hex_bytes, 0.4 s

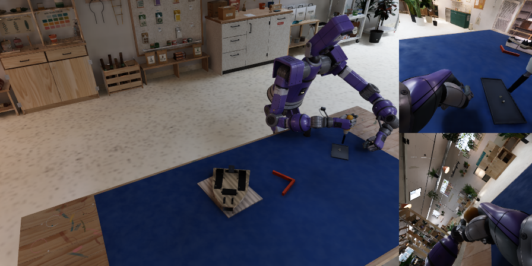R 879 882 1459, 90 -5 42, 42 -3 -91, 0, tips 36 63 103, 20 35 70, 5 34 69, -9 32 64. L 946 1069 1402, -60 74 29, 21 -20 96, 0, tips 35 -65 102, 21 -42 64, 5 -40 64, -10 -38 58. Base. Camera 1104, -3 54 84, 100 5 0

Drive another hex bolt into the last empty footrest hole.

6A07F477B8027F07EDFFF800800800800800800800800800800800800800800800800800800FFF800800800800800800800800800800800800800800800
